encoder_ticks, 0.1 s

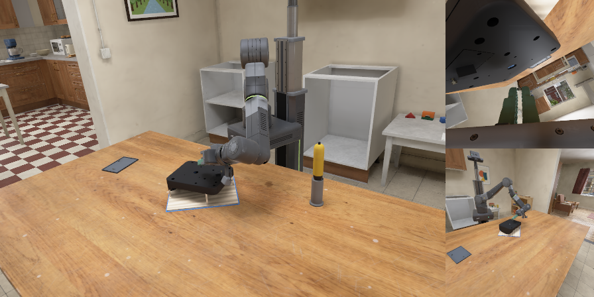R joints -53 66 68 -45 96 -11, 523 282 138, 22 -87 -45, 93 5 36, 6. Torso joints 449. Base. Camera 958 1207 630, -45 -80 -40, -85 52 -8
1443,2795,2822,1541,3136,1928,6,449,0,0,2048

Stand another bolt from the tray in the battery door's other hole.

1417,2806,2821,1517,3142,1850,4,449,0,0,2048
